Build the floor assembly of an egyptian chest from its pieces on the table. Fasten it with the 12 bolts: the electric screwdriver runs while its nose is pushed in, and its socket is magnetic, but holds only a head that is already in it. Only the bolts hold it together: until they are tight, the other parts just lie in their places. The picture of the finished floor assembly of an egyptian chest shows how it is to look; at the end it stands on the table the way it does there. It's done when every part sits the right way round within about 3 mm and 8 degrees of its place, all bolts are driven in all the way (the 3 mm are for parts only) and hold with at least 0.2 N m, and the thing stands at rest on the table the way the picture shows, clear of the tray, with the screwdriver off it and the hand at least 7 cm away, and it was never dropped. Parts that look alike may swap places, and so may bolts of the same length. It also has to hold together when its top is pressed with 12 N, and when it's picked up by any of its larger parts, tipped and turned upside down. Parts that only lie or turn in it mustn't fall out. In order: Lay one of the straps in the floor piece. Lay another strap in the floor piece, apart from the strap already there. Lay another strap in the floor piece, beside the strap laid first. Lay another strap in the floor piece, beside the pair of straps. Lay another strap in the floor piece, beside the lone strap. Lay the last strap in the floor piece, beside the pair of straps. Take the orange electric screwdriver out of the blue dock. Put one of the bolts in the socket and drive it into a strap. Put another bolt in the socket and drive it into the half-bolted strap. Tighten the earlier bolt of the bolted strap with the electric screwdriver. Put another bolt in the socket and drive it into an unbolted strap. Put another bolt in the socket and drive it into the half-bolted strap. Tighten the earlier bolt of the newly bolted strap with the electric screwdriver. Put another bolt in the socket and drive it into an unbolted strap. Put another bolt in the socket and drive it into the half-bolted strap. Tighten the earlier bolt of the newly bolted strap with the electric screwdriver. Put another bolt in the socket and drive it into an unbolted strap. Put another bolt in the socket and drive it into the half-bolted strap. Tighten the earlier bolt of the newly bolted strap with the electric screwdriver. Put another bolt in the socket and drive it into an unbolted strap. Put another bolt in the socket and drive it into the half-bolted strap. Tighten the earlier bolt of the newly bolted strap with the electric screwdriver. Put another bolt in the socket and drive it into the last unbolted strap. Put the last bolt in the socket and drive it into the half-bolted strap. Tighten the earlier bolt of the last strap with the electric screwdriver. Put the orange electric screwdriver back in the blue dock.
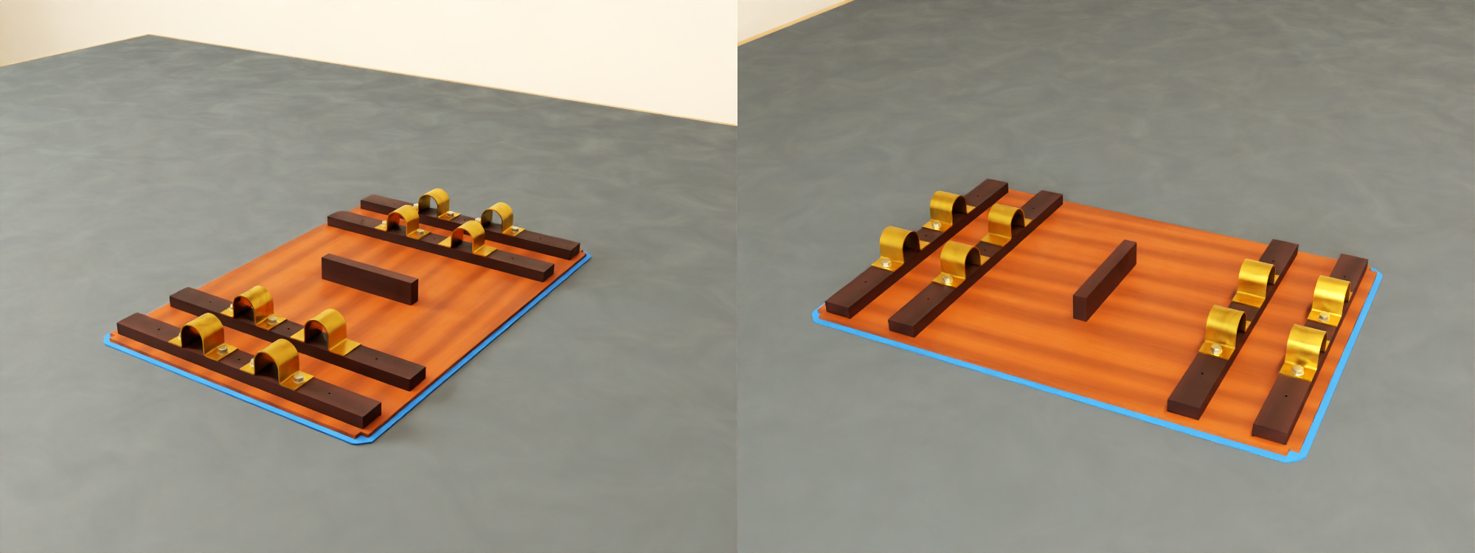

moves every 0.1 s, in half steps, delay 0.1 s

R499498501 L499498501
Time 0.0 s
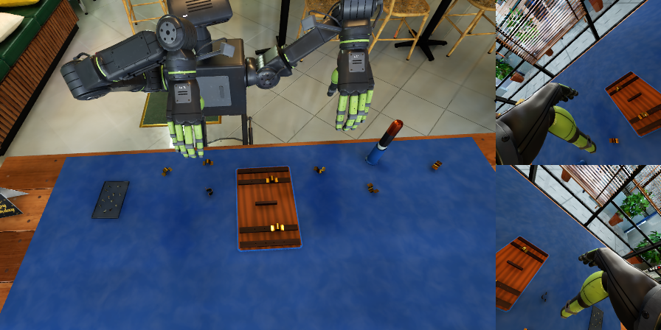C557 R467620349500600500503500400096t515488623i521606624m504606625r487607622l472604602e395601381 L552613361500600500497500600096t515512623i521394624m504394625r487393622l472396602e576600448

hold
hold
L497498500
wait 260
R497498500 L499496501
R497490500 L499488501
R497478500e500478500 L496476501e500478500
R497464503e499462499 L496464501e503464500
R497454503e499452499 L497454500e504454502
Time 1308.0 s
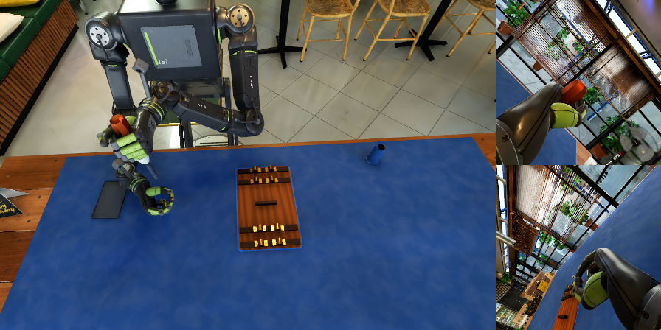C557 R439675329600494495495501400000t518540607i520552608m506545564r490543557l478542551e373685428 L422602323424494435435517574000t535436602i520463568m506464568r491468563l478469561e497658392

L520556498503502509500
L523564495503502509500e526538539
L520566495501502507500
L516560496501502507500e520530536
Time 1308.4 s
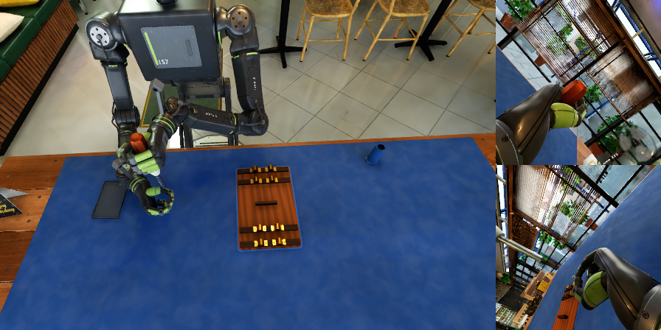C557 R439675329600494495495501400000t518540607i520552608m506545564r490543557l478542551e373685428 L426614322424490436435512575000t535436602i520463568m506464568r491468563l478469561e501665398

L510550499
L506538500
L501526501
L499514501
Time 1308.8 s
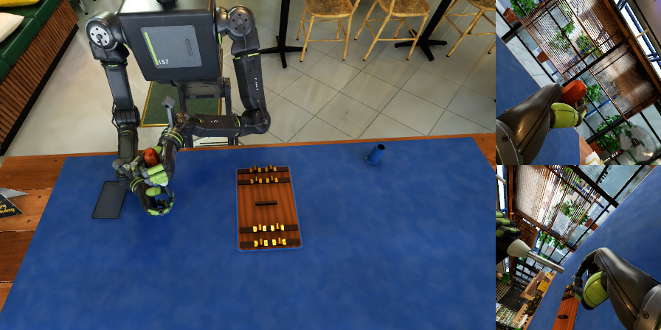C557 R439675329600494495495501400000t518540607i520552608m506545564r490543557l478542551e373685428 L428625322424488437436510576000t535436602i520463568m506464568r491468563l478469561e503671405

L499506501
L500502503e504498499
hold
hold
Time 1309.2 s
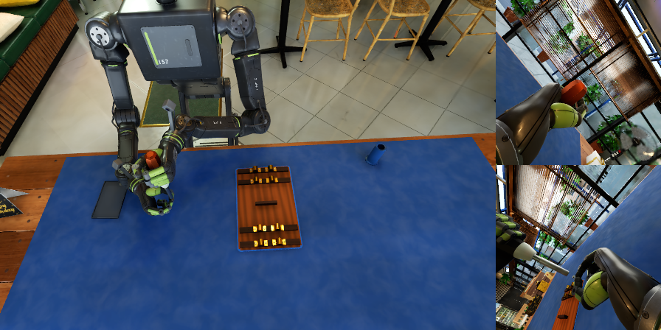C557 R439675328600494495495501400000t518540607i520552608m506545564r490543557l478542551e373685428 L427627322424488437436510576000t535436602i520463568m506464568r491468563l478469561e503672407

hold
Lm500490491
hold
hold
Ll501490485
hold
hold
hold
hold
Ll500490486
hold
hold
Lm499489492l499490486
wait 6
Lm500490492
Lr499488491
Li500490491
hold
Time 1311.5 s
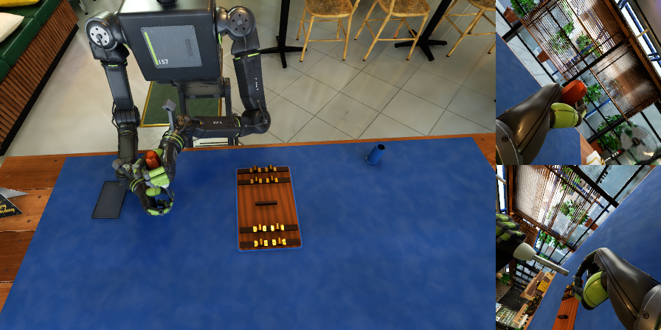C557 R439675329600494495495501400000t518540607i520552608m506545564r490543557l478542551e373685428 L427627322424488437436510576000t535436602i520463568m505464568r491468563l478469561e504672407

Li501490491
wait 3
L501498501m500490491
L501498501501500501500
L501500501l500490485
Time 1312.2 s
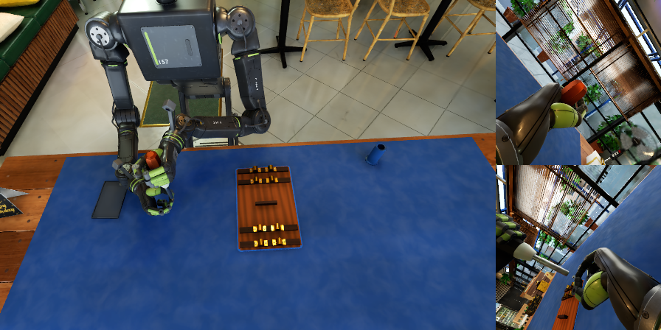C557 R439675329600494495495501400000t518540607i520552608m506545564r490543557l478542551e373685428 L427627321424488437435510576000t535436602i520462568m505464568r491468564l478469561e504672407

L503502503501502501500
L504504502501502501500
R501496501 L506504500r498489490
L506504500501500501500
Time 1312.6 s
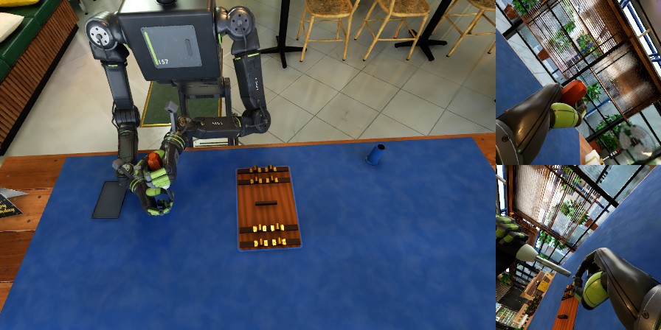C557 R439675329600494495495501400000t518540607i520552608m506545564r490543557l478542551e373685428 L428628321423487437436508576000t535436602i520462568m506464568r491468564l478469561e504672408

L504502502l499490485
L500500503
hold
L499498501
hold
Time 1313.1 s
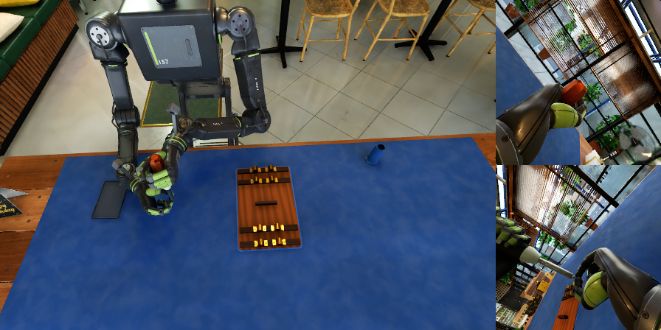C557 R439675328600494495495501400000t518540607i520552608m506545564r490543557l478542551e373684428 L429629321423486437436508576000t535436602i520462568m506464568r490468563l478469561e504673408

hold
hold
Lr499488490
hold
Li502490491
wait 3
Ll500490485
Rt502505497
hold
hold
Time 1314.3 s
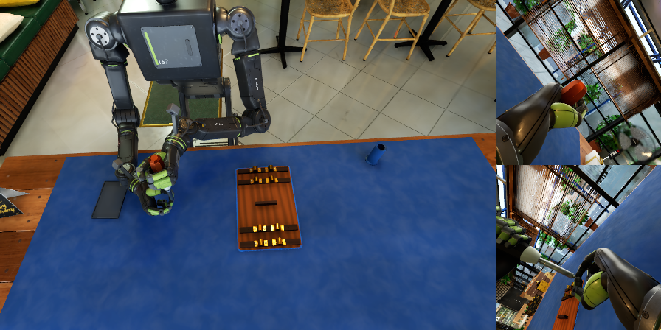C557 R439675328600494495495501400000t518540607i520552608m506545564r490543557l478542551e373684428 L428629321423486437436508576000t535436602i520463568m506464568r491468563l478469561e504673408

Rt501505497 L501498504
hold
L500500503i501490491
L499500501500502500500
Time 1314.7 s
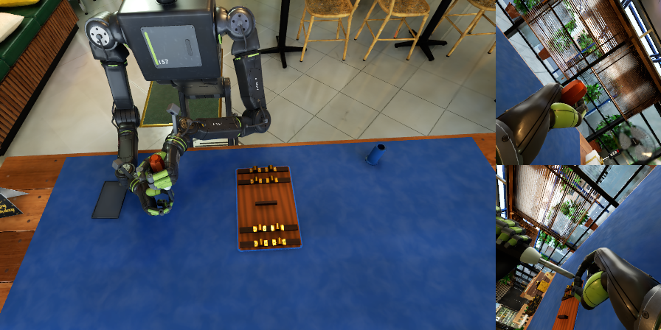C557 R439675328600494495495501400000t519540607i520552608m506545564r490543557l478542551e373684428 L429629321423486437436508576000t535436602i520463568m506464568r491468563l478469561e504673409

L499500501500504500500r499488491
L500498503501504499500
Rt500505497 L501496504501506499500
L500496506499506499500m500489492e514494495
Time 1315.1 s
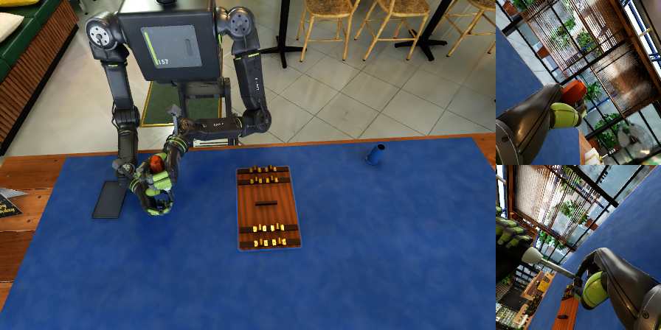C557 R439675328600494495495501400000t519540607i520552608m506545564r490543557l478542551e373684428 L428630321422486439438507578000t535436602i520463568m506464568r491468563l478469561e505673409

L501496504500504500500
L501496504501504499500
hold
L498498504501496499500
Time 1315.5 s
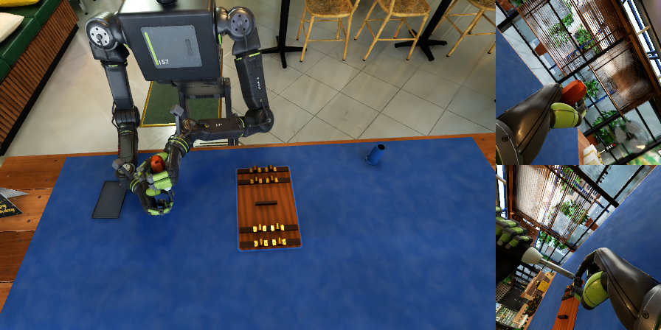C557 R439675328600494495495501400000t519540607i520552608m506545564r490543557l478542551e373685428 L428630322420486442441507580000t535436602i520462568m506464568r491468564l478469561e507672408

R499498501 L499498501501494499500
L499498501501494499500
L500498500501492499500
L501498499501492499500
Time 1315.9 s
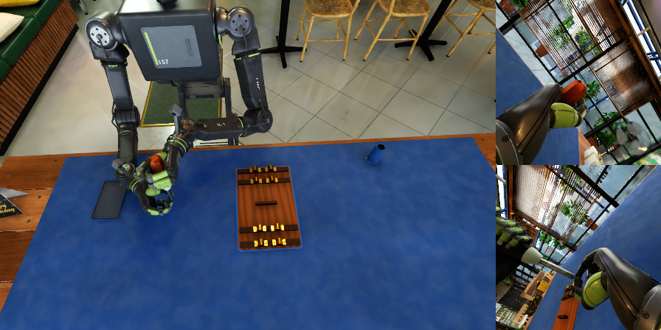C557 R439675328600494495495501400000t518540607i520552608m506545564r490543557l478542551e373685428 L428630322422486439438508578000t535436602i520462568m506464568r491468564l478469561e504673409

L503498497503492500500i500490490
L503496497503492500500m499490492
L503496500501492499500
L503498500501494499500r498489490
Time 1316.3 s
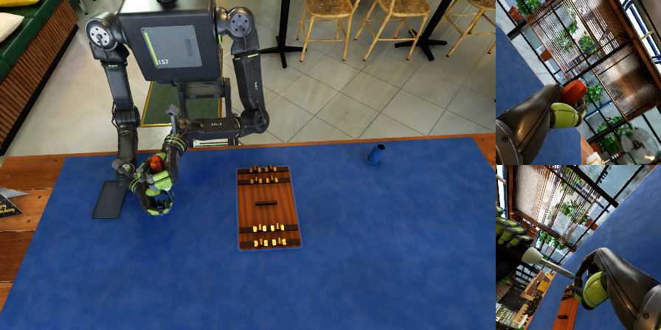C557 R439675328600494495495501400000t518540606i520552608m506545564r490543557l478542551e373685428 L429630321426487434433507574000t535436602i519463568m505464568r491468563l478469561e502674409

L503498503
hold
L501498504500504500500i501490491m500490491e511496497
L498498504500506500500
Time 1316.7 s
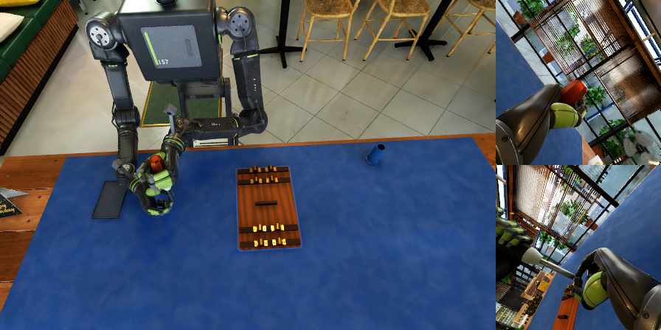C557 R439675328600494495495501400000t518540606i520552608m506545564r490543557l478542551e373685428 L429630320427487433432507573000t535436602i519463568m505464568r490468563l478469561e501674409

L497498506501506499500i502490491
L497498506500508497500
L497496506499510499500
L498498507500514500500
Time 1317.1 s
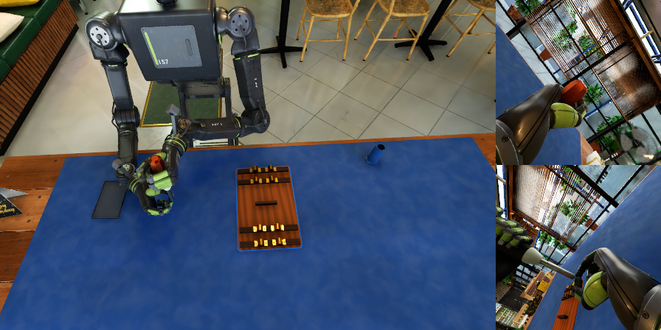C557 R439675328600494495495501400000t518540606i520552608m506545564r490543557l478542551e373685428 L428630321424486437436508576000t535436602i520463568m505464568r491468563l478469561e504673409

L498498507500514500500
Lr499488491
L501498501501498499500
L503498497501486499500
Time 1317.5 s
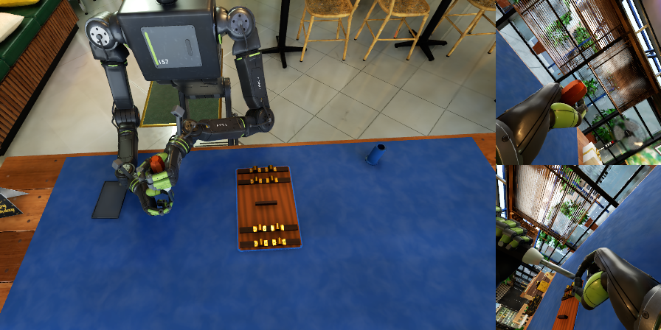C557 R439675328600494495495501400000t518540606i520552608m506545564r490543557l478542551e373685428 L428630322419486443442508581000t535436602i520463568m505464568r491468563l478469561e507672409

L504498496503478500500
L504498496503478500500
L503498497501484499500m500489492
L501498501501496499500
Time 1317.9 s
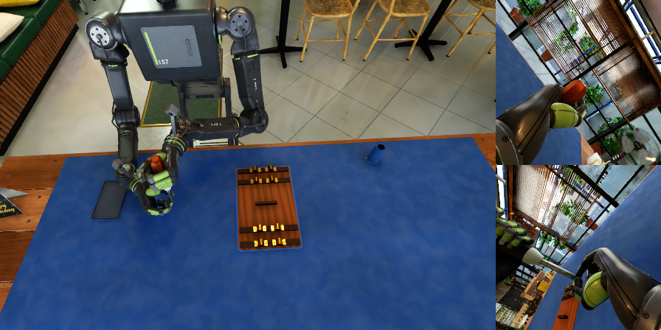C557 R439675328600494495495501400000t518540606i520552608m506545564r490543557l478542551e373685428 L429630321427486434432507573000t535436602i520463568m505464568r491468563l478469561e501674410

L500498506500506500500
L500496506500512500500i501490491
L500494506501512499500
L500490506
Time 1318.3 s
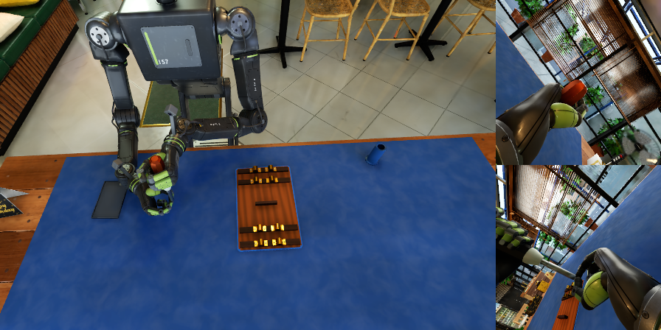C557 R439675328600494495495501400000t518540606i520552608m506545564r490543557l478542551e373685428 L429630321424486436435507575000t535436602i520463568m506464568r491468563l478469561e503674410

L501488504
L500484503
L500480503
L503484503501500499500
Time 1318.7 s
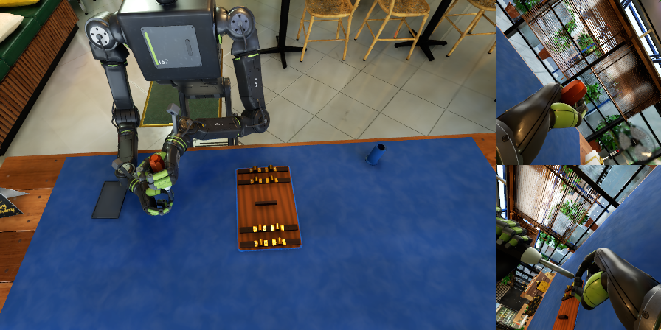C557 R439675328600494495495501400000t518540606i520551608m506545564r490543557l478542551e373685428 L428628321423486437436507576000t535436602i520463568m506464568r491468563l478469561e503673409

Rt500504498i501496497 L503488503
hold
Ri500496497
hold
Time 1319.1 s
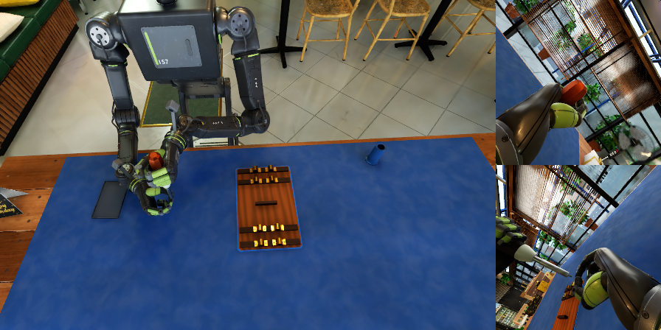C557 R439675328600494495495501400000t518541606i520551608m506545564r490543557l478542551e373685428 L429627321423487437436507577000t535436602i520463568m506464568r491468563l478469561e503673408

hold
hold
hold
hold
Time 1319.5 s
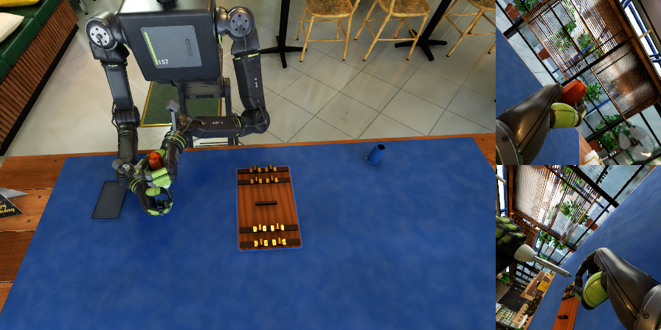C557 R439675328600494495495501400000t518541606i519552608m506545564r490543557l478542551e373685428 L429627321423487437436507577000t535436602i520463568m506464568r491468563l478469561e503673408

Lr499489490
hold
hold
Lm499490491l499490485
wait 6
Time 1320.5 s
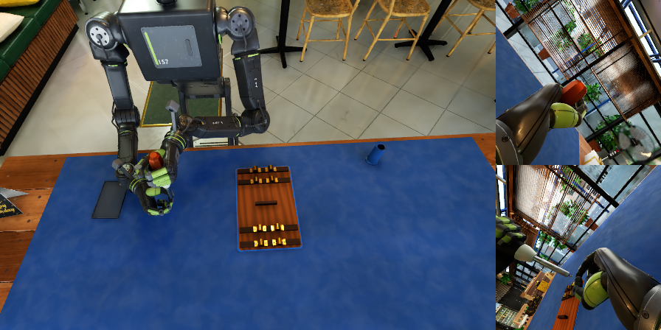C557 R439675328600494495495501400000t518541606i519552608m506545564r490543557l478542551e373685428 L429627321423487437436507577000t535436602i520463568m505464568r491468563l478469561e503673408

Lm500490492
Ll500490485
hold
hold
hold
hold
Lr498488491
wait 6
Lr499488491
hold
hold
Lm500489492
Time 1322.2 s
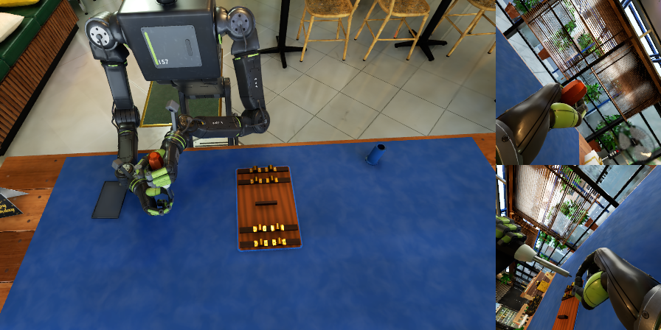C557 R439675328600494495495501400000t518541606i519552608m506545564r490543557l478542551e373685428 L429627321423487437436507577000t535436602i520463568m505464568r491468563l478469561e503673408

hold
hold
hold
hold
Ll500490486
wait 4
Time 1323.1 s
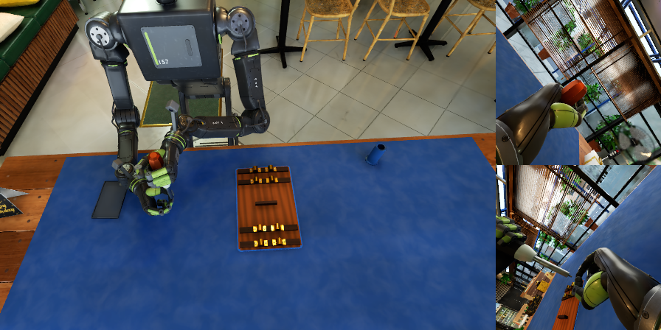C557 R439675328600494495495501400000t518541606i519552608m506545564r490543557l478542551e373685428 L429627321423487437436507577000t535436602i520462568m506464568r491468564l478469561e503673408

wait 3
Lm500490491
Lr499489490
hold
hold
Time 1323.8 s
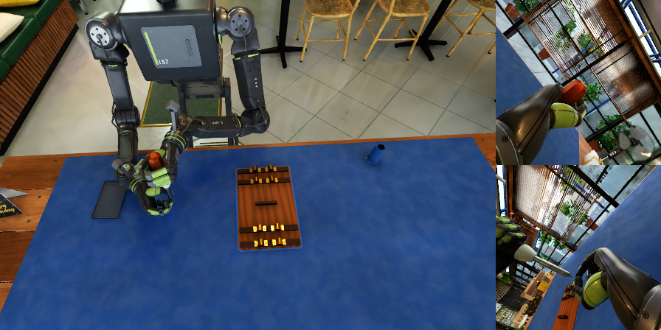C557 R439675328600494495495501400000t518541606i519552608m506545564r490543557l478542551e373685428 L429627321423487437436507577000t535436602i520463568m506464568r491468563l478469561e503673408

Li500490491
hold
hold
Li501490491
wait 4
